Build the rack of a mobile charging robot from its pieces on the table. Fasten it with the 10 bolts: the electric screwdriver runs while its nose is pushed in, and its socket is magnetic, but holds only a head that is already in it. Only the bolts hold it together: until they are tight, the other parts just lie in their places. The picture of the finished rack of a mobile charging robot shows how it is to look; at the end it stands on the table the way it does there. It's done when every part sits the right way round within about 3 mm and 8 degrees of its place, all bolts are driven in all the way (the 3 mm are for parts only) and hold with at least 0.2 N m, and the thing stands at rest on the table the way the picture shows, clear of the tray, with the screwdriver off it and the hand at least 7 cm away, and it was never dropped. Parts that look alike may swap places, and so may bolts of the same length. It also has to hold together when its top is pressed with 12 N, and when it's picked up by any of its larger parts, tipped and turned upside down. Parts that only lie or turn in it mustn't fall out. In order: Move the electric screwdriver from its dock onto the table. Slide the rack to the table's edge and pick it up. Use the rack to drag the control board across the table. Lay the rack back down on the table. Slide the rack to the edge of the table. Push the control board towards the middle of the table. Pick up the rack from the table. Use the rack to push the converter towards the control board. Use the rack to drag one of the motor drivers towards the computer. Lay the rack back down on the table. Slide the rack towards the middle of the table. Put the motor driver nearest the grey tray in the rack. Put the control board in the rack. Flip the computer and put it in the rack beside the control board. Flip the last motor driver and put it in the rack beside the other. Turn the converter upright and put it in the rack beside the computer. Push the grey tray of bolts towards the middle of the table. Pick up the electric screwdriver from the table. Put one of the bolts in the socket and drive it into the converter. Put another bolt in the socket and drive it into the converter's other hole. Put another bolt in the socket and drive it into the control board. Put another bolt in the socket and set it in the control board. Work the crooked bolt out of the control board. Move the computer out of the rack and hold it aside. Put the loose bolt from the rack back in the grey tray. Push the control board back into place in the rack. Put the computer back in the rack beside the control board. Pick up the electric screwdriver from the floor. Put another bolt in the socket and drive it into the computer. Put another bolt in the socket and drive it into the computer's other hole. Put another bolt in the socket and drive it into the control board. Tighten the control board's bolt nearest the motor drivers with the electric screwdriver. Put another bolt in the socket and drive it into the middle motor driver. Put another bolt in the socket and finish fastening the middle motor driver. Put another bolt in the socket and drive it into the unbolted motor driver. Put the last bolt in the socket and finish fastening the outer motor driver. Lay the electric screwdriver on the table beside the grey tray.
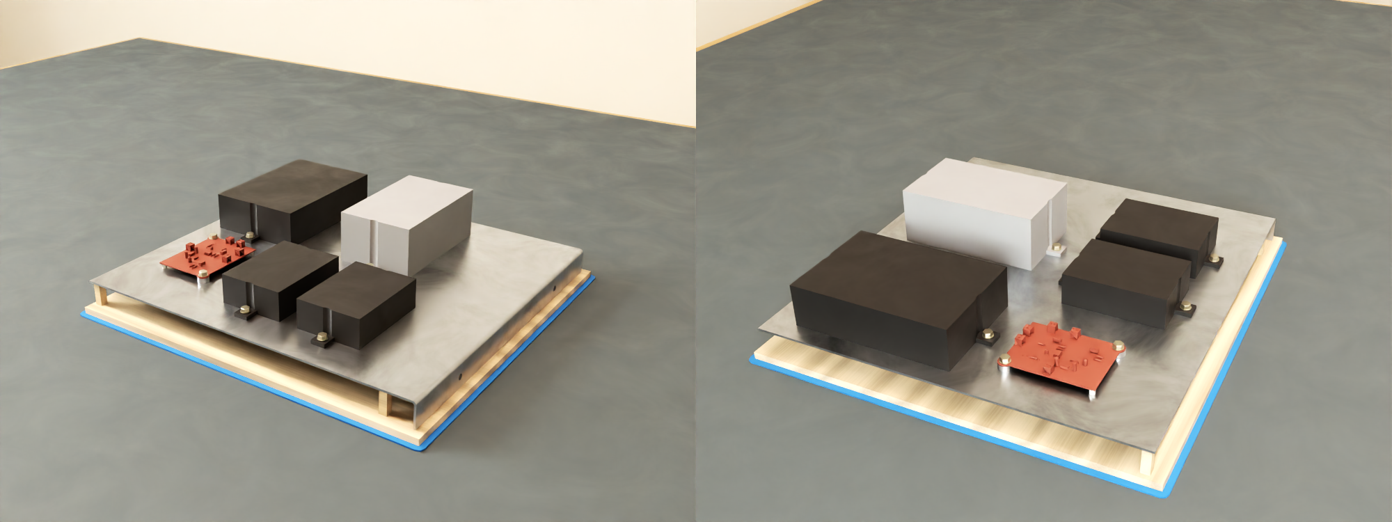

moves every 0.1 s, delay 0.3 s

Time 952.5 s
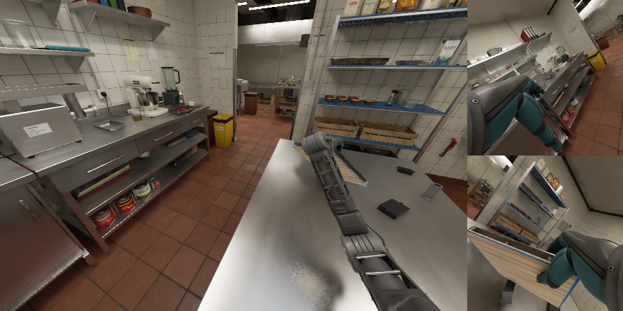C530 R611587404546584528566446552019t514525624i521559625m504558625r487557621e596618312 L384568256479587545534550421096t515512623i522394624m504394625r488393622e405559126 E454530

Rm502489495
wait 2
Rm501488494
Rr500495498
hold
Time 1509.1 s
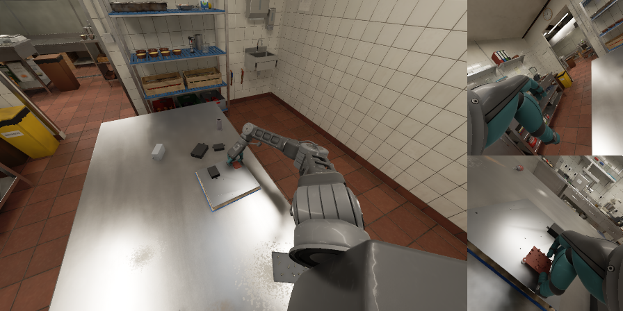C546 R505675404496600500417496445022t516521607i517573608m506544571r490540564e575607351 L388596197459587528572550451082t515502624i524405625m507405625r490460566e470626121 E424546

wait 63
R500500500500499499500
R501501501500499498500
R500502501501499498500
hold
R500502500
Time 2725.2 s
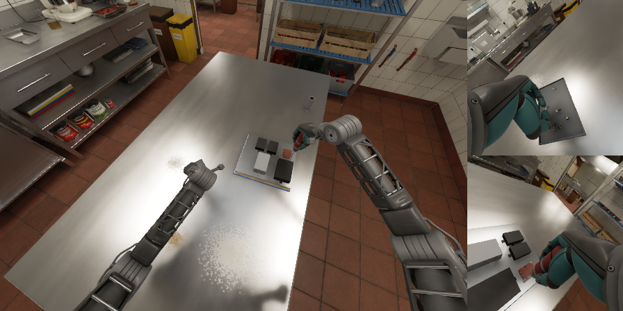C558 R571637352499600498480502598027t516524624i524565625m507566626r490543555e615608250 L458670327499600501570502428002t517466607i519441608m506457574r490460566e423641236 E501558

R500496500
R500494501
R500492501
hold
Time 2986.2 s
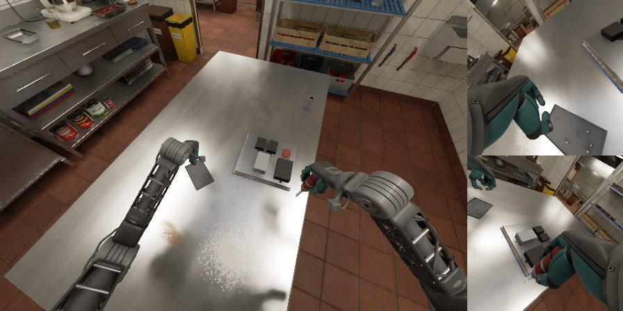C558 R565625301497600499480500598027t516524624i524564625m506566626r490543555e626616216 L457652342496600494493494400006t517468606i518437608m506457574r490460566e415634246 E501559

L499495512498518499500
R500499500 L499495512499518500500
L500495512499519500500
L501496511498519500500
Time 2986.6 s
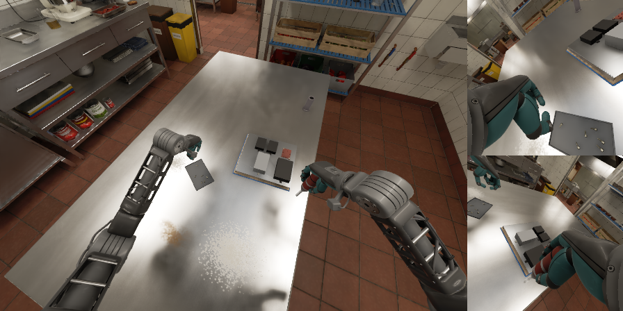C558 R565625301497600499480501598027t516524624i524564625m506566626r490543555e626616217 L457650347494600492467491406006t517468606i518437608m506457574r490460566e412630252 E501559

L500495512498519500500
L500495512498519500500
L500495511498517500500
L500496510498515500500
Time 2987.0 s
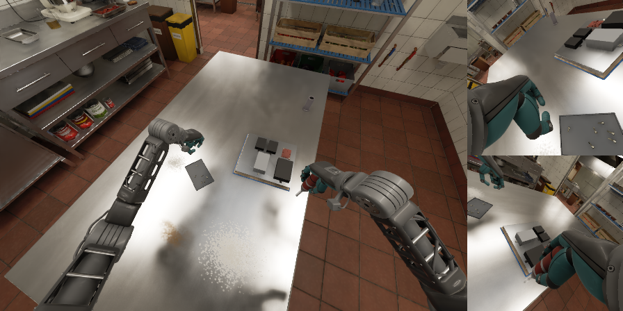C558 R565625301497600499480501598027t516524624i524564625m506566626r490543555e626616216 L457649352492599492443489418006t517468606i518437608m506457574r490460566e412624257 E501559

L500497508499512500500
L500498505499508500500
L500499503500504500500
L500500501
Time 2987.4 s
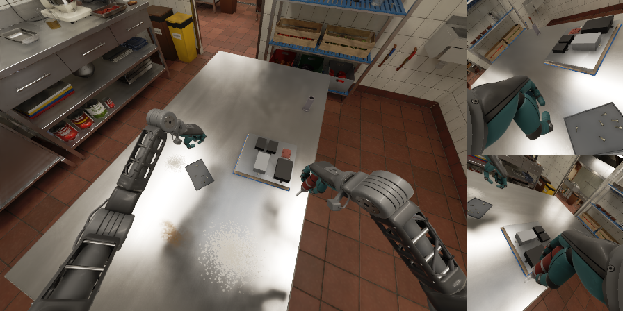C558 R565625301497600499480501598027t516524624i524564625m506566626r490543555e626616216 L456647356490599492426487434006t517468606i518437608m506457574r490460566e414619264 E501559

hold
hold
hold
hold
hold
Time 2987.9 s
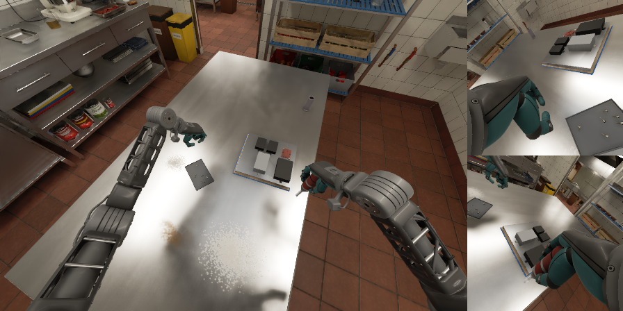C558 R565625301497600499480501598027t516524624i524564625m506566626r490543555e626616216 L456646357489599492422487439006t517468606i518437608m506457574r490460566e415616266 E501559

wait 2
R499499501 B500500499
R497499502 B500499497
R496499503500499500500 B500499495
R495499504 L501500501 B500499494
R493499504500499500500 B500499492
R491499505500498500500 B499498491
R491499506500497500500 B499498489
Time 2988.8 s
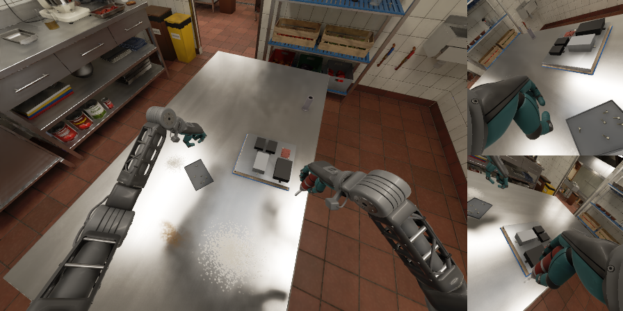C559 R565625301497600499481501598027t516524624i524564625m506566626r490543555e626616217 L459646358489599492421487440006t517468606i518437608m506457574r490460566e416616268 E501559

R489499506500497500500 B499498488
R487499507500498500500 B499498486
R485498507500497500500 B499498485
R485499507500497500500 B499497483
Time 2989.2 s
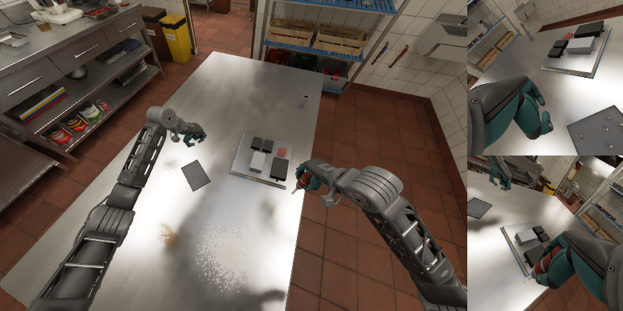C559 R562626303497600498478501598027t516524624i524564625m506566626r490543555e624618220 L459646358489599492421487440006t517468606i518437608m506457574r490460566e416616268 E501559

R484499508500496500500 B499497482
R482499509500496500500 B499497481
R480498509501496500500 B499497480
R479499508501496500500 B499496479
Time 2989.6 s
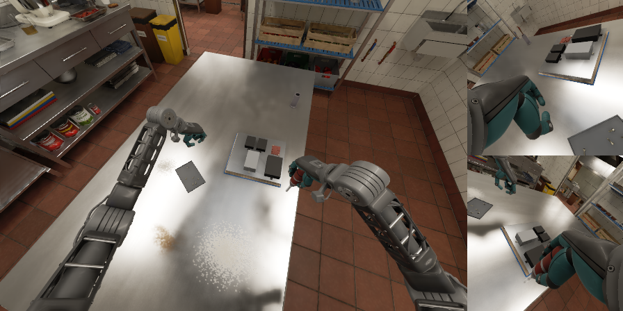C559 R555627301497600498475501597027t516524624i524564625m506566626r490543555e619621221 L458648355489599492421487440006t517468606i518437608m506457574r490460566e415618265 E501559

R479499508500496500500 B499496478
R479499508500495500500 B499496477
R477498509500495500500 B499496476
R475499508500495501500 B499496475
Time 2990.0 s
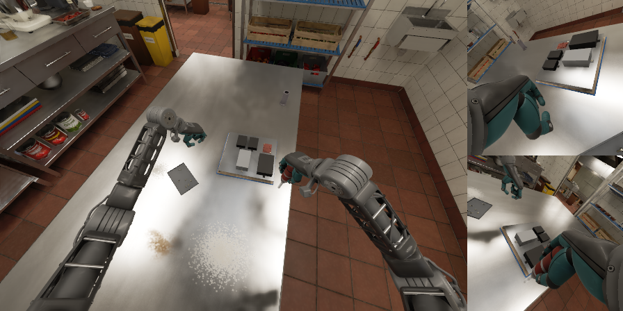C558 R546627309498600499468500595027t516524624i524564625m506566626r490543555e615623234 L457648357489599492422487439006t517468606i518437608m506457574r490460566e415618266 E501559

R475499507500495501500 B499495475
R475499506500495500500 B499495475
R474498507500495500500 B499495475
R473499506500495500500 B500496474
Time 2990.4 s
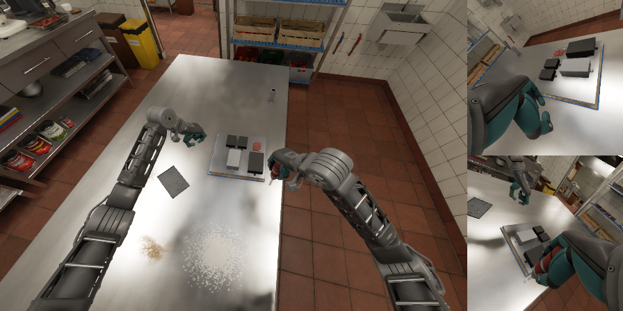C558 R535624315497600498462501593027t516524624i524564625m506566626r490543555e606621243 L455645360489599492422487439006t517468606i518437608m506457574r490460566e413615270 E501559

R473499506500495500500 B500496474
R474498506501495500500 B499495474
R474499504500495500500 B499495474
R474500502500495500500 B500495474
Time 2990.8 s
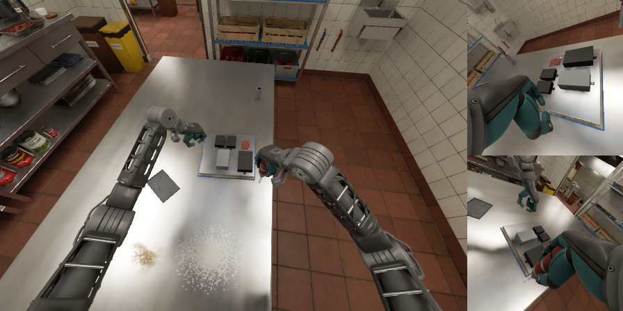C558 R525626313497600498456501590027t516524624i524564625m506566626r490543555e600624244 L456647355489599492421487440006t517468606i518437608m506457574r490460566e413617265 E501559

R474499503500495500500 B500496474
R473498503501495500500 B500496475
R474499502500495500500 B500495476
R475498501500495501500 B500495476
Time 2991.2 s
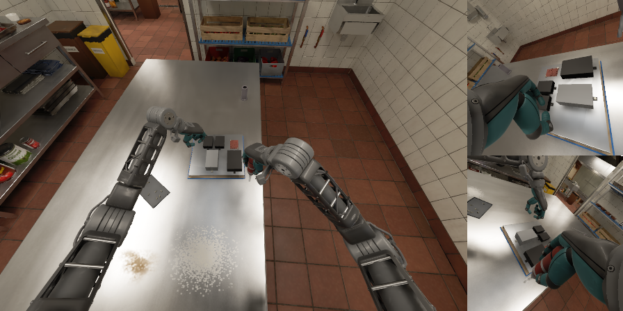C558 R516627311498600498450501586027t516524624i524564625m506566626r490543555e593625247 L458648353489599492421487440006t517468606i518437608m506457574r490460566e414618263 E501559

R477498501500495501500 B500496477
R477499500500495500500 B500496478
R477499500500496500500 B500496479
R479499500500496500500 B500496479
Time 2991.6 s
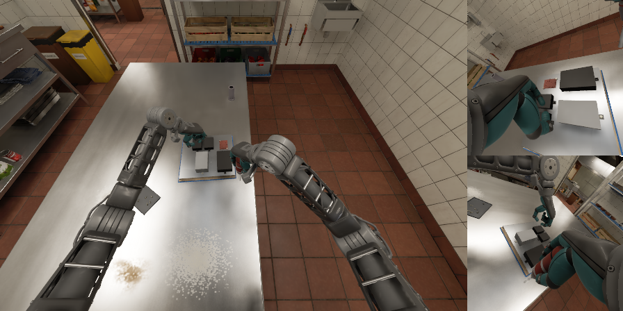C559 R505627317498600497443501582027t516524624i524564625m506566626r490543555e586625257 L457648357489599492422487439006t517468606i518437608m506457574r490460566e414618267 E501559

R481498500501496500500 B500497480
R481499499500496500500 B500497482
R482499499500497500500 B501497483
R483499499500497500500 B501497484
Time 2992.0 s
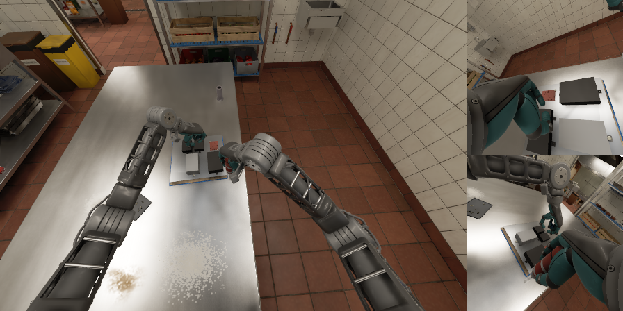C558 R492627314498600497439501579027t516524624i524564625m506566626r490543555e576623256 L454648354489599492421487440006t517468606i518437608m506457574r490460566e410618264 E501559

R486499500500497500500 B500497485
R487499498 B500498487
R489499497500498500500 B500498489
R490498499 B500499490
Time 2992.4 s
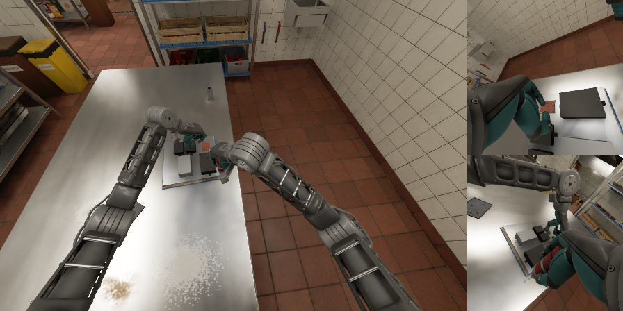C558 R489624317498600497434501575027t516524624i524564625m506566626r490543555e575620262 L457645357489599492422487439006t517468606i518437608m506457574r490460566e415615266 E501559

R491498499500498500500 B500499492
R493499499 B501499493
R494499500 B501499495
R497499501501499500500 B500499496
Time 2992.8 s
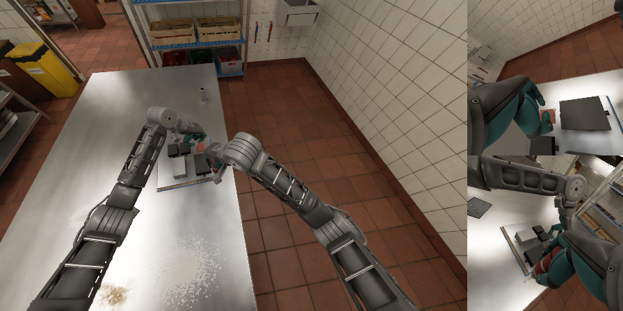C559 R481629315499600497431501572027t516524624i524564625m506566626r490543555e570624263 L454650355489599492423487438006t517468606i518437608m506457574r490460566e413620264 E501559

hold
hold
hold
R499498501
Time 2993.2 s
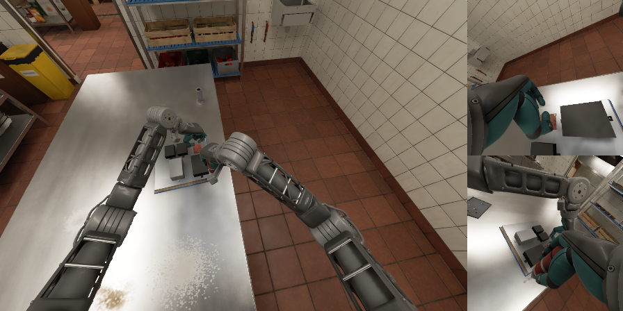C558 R480622317499600498430501571027t516524624i524564625m506566626r490543555e569617266 L456643358489599492422487438006t517468606i518437608m506457574r490460566e414614266 E501559

hold
hold
hold
hold
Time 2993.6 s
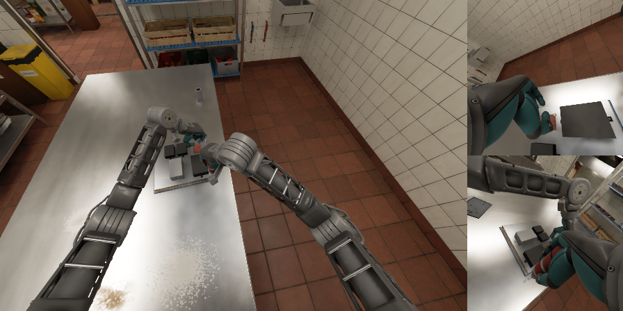C559 R478629314499600498429501570027t516524624i524564625m506566626r490543555e568624264 L453650355489599492423487438006t517468606i518437608m506457574r490460566e412620263 E501559

hold
hold
hold
hold
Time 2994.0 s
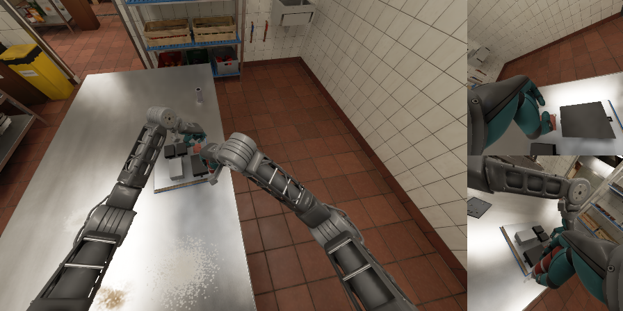C559 R478629314499600498429501570027t516524624i524564625m506566626r490543555e568624264 L453650355489599492423487438006t517468606i518437608m506457574r490460566e412620263 E501559

Rt503531489
hold
E501500
E516495
E540486
E564478
E571475
E555481
hold
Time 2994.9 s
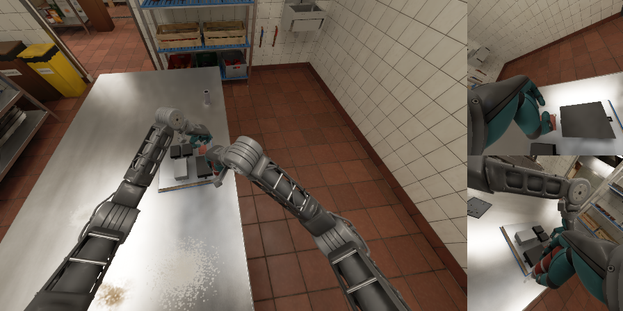C558 R484623317499600498433501574027t515524624i524564625m506566626r490543555e571618262 L462644359489599493419487442006t517468606i518437608m506457574r490460566e416614271 E506557

hold
hold
hold
hold
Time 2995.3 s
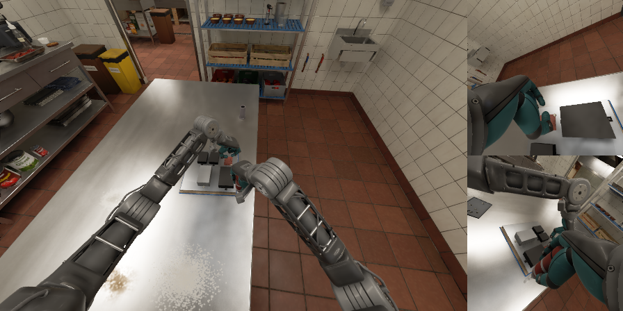C553 R506630316498600498454501589027t515524624i524564625m506566626r490543555e576625241 L495651363487599496407487465006t517468606i518437608m506457574r490460566e428621288 E518553

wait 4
L500502501
L501508504
L501515507
L502519509
L502521510
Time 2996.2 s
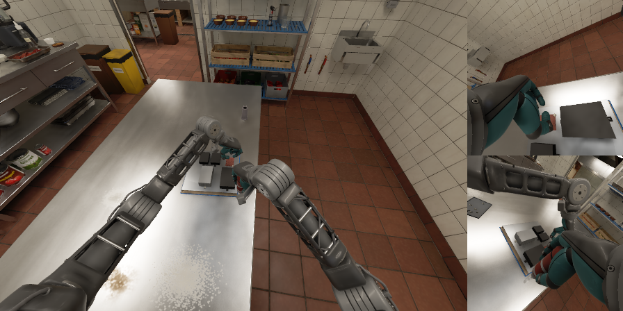C553 R508630316498600498455501589027t515524624i524564625m506566626r490543555e576625240 L497651363487599496407487466006t517468606i518437608m506457574r490460566e429621289 E519552

L502521511
L502520510500500500500
L501518509
L501514507
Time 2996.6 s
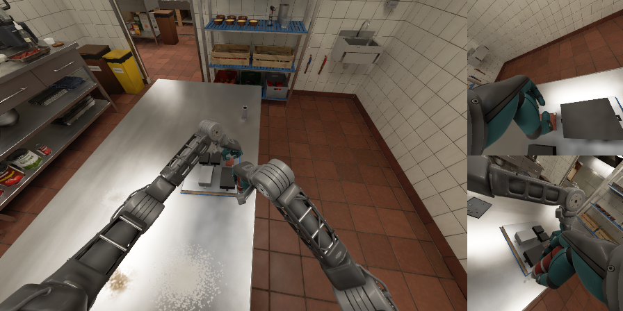C553 R508630316498600498455501589027t515524624i524564625m506566626r490543555e576625240 L498658366487599495407487466006t517468606i518437608m506457574r490460566e432621290 E519552

L501507504
hold
hold
hold
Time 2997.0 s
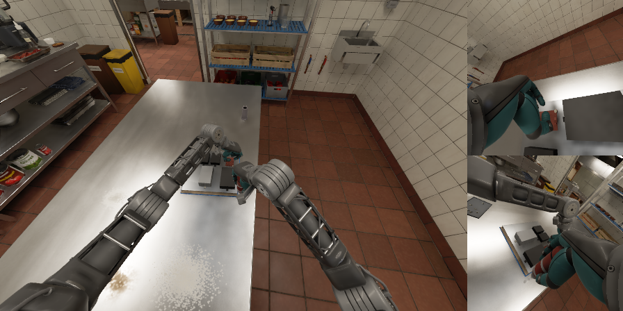C553 R508630316498600498455501589027t515524624i524564625m506566626r490543555e576625240 L499666370487599495407486466006t517468606i518437608m506457574r490460566e435619290 E519552

hold
Rm500485493
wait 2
Rm499485494
hold
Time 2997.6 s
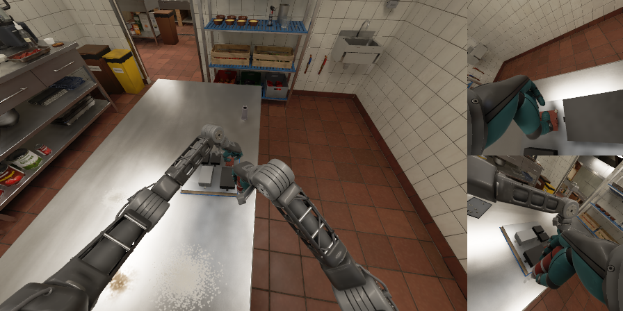C553 R508630316498600498455501589027t515524624i524564625m506566626r490543555e576625240 L499666370487599495407487466006t517468606i518437608m506457574r490460566e436619290 E519552

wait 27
Ri497485495
hold
hold
hold
hold
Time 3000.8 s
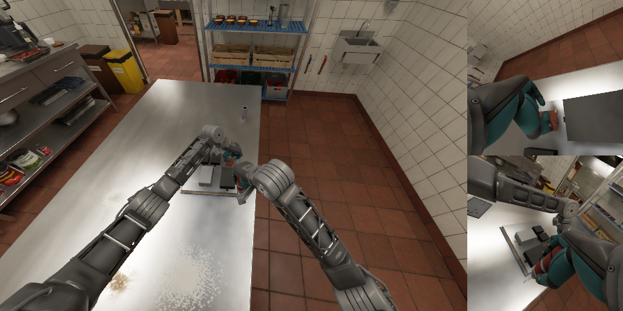C553 R508630316498600498455501589027t516523624i524564625m507566626r490543555e576625240 L499666370487599495407486466006t517468606i518437608m506457574r490460566e436619290 E519552

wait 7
Rm499485493
hold
hold
hold
hold
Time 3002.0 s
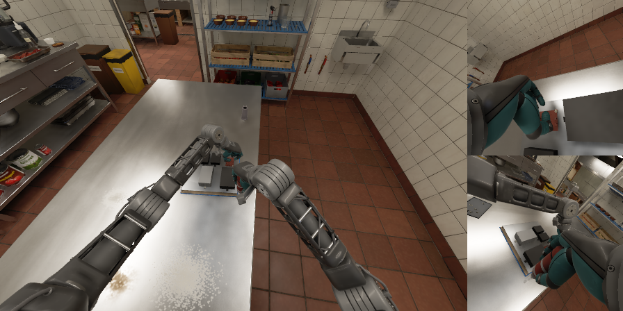C553 R508630316498600498455501589027t516524624i524565625m506566626r490543555e576625240 L499666370487599495407487466006t517468606i518437608m506457574r490460566e436619290 E519552

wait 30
Rt502531489
hold
hold
hold
hold
hold
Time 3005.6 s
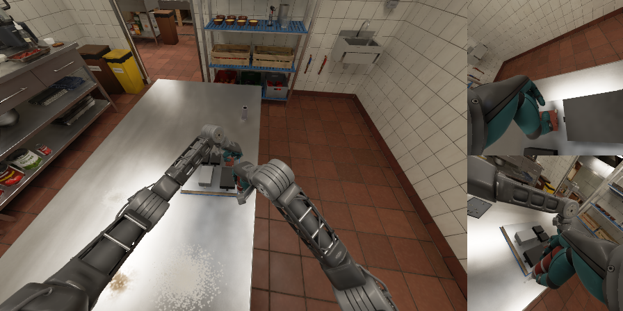C553 R508630316498600498455501589027t515524624i523565625m506566626r490543555e576625240 L499666370487599495407487466006t517468606i518437608m506457574r490460566e436619290 E519552

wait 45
Rm499485494
hold
hold
hold
hold
hold
hold
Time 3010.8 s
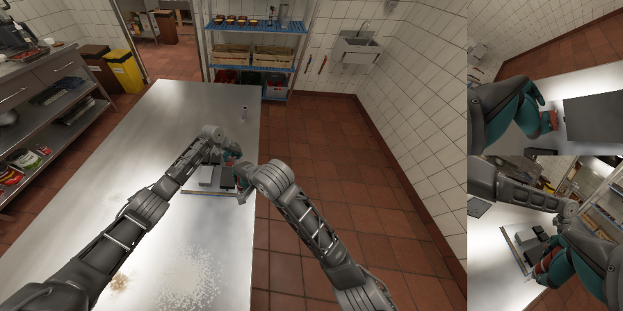C553 R508630316498600498455501589027t515524624i523565625m505566626r490543555e576625240 L499666370487599495407487466006t517468606i518437608m506457574r490460566e436619290 E519552

hold
hold
hold
hold
hold
hold
hold
hold
hold
hold
hold
hold
Rt502531489
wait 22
L500502499
L501507496
L502511494
L502512494
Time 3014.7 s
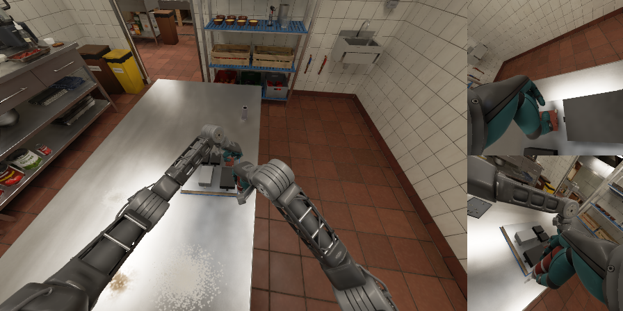C553 R508630316498600498455501589027t515524624i523565625m505566626r490543555e576625240 L499666370487599495407487466006t517468606i518437608m506457574r490460566e436619290 E519552

L502511496
L501510498
L500508500
hold
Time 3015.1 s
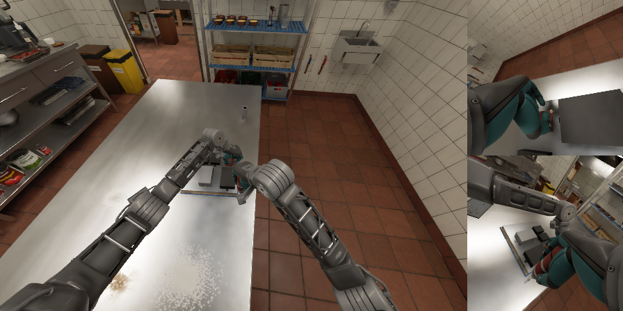C553 R508630316498600498455501589027t515524624i523565625m505566626r490543555e576625240 L499670368487599495407487466006t517468606i518437608m506457574r490460566e435621289 E519552

hold
Rt502531489
hold
hold
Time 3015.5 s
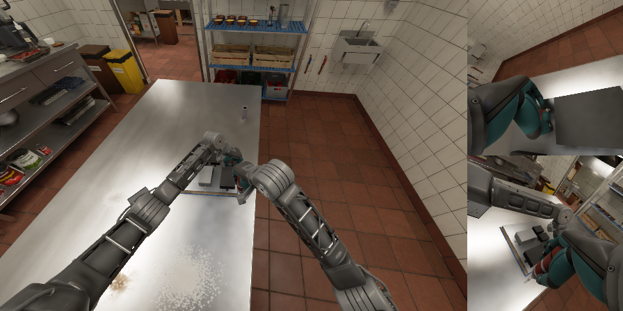C553 R508630316498600498455501589027t515524624i523565625m505566626r490543555e576625240 L499673367487599495407486466006t517468606i518437608m506457574r490460566e436622288 E519552

L500500500
hold
hold
hold
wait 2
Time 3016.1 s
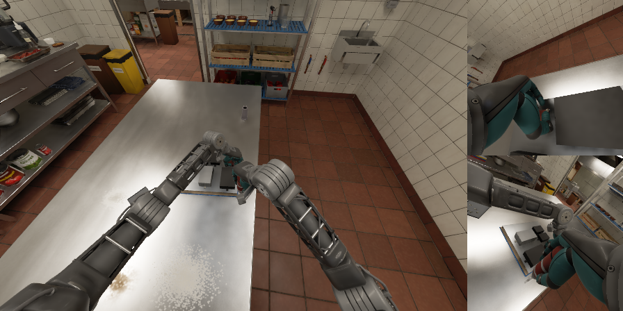C553 R508630316498600498455501589026t514524624i523565625m505566626r490543555e576625240 L500673367487599495407487466006t517468606i518437608m506457574r490460566e436622288 E519552

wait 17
Ri498484494
hold
hold
hold
Rt503531489
hold
hold
hold
hold
hold
hold
hold
hold
hold
hold
hold
hold
hold
hold
Rt504531489
hold
hold
hold
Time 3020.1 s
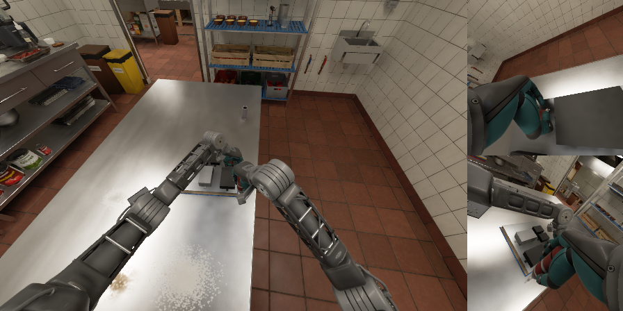C553 R508630316498600498455501589026t514524624i524564625m505566626r490543555e576625240 L500673367487599495407487466006t517468606i518437608m506457574r490460566e436622288 E519552

Rt503531489
hold
L500502500
L500503500
L500504500
L500503500
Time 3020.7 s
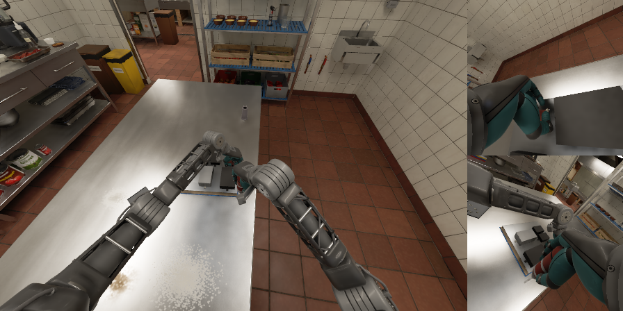C553 R508630316498600498455501589026t515524624i524564625m505566626r490543555e576625240 L500673367487599495407487466006t517468606i518437608m506457574r490460566e436622288 E519552

L500504500
hold
hold
hold
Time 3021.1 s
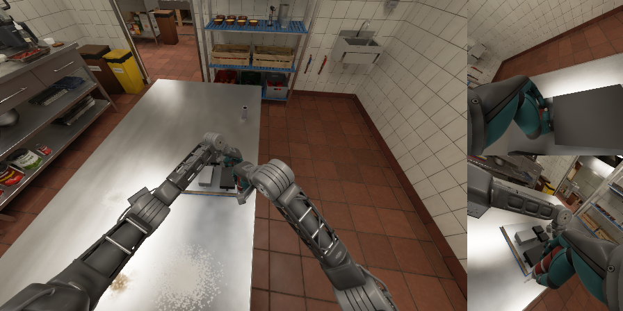C553 R508630316498600498455501589026t515524624i524564625m505566626r490543555e576625240 L499675367487599496407487466006t517468606i518437608m506457574r490460566e436623288 E519552

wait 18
Rt502531489
hold
hold
hold
Rt503531489
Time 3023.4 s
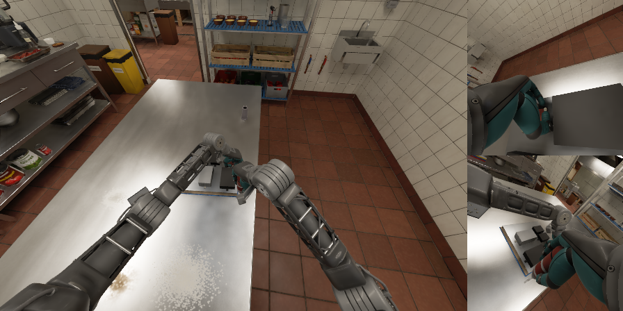C553 R508630316498600498455501589026t515524624i524564625m505566626r490543555e576625240 L499675367487599495407487466006t517468606i518437608m506457574r490460566e436623288 E519552

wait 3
Rm501485493
hold
hold
Rm499485494
hold
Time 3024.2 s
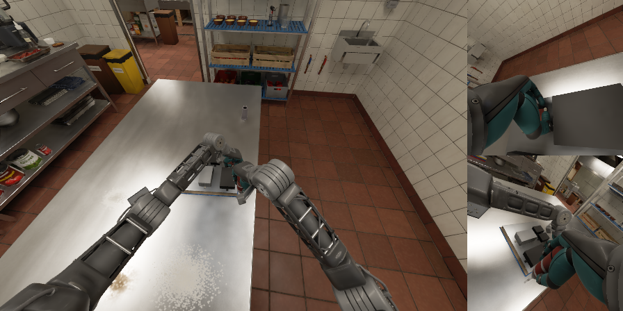C553 R508630316498600498455501589027t514524624i524564625m506566626r490543555e576625240 L499675367487599495407487466006t517468606i518437608m506457574r490460566e436623288 E519552

hold
Rt504531489
hold
hold
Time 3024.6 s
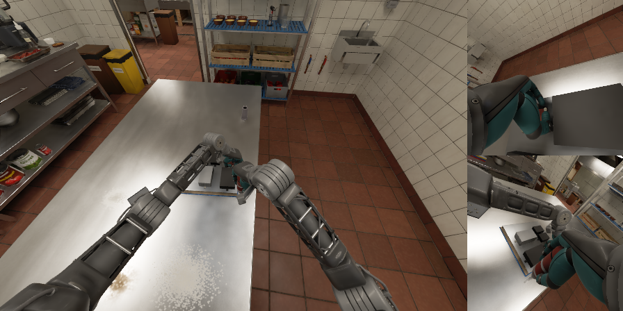C553 R508630316498600498455501589027t514524624i524564625m507566626r490543555e576625240 L499675367487599495407487466006t517468606i518437608m506457574r490460566e436623288 E519552

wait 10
Rt504531489
hold
hold
hold
